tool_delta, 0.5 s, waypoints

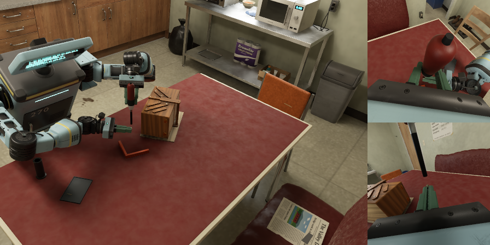R -185 965 1231, 99 10 8, 8 0 -100, 2. L -174 801 1231, 5 68 -73, -100 0 -7, 33. Base. Camera 1174, 5 59 81, 100 -8 0

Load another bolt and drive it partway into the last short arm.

R500500500500500500498 L492502510500501500490
